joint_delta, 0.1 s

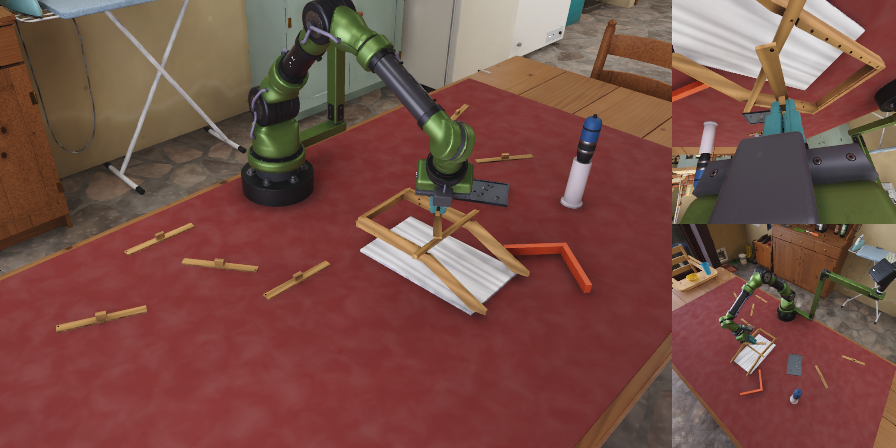R joints 8 37 7 83 -12 98 14, 422 55 131, -31 38 -87, -78 -62 0, 7. Camera 985 -755 771, -59 56 -58, 69 73 1

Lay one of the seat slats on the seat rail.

R501451463580627388651498
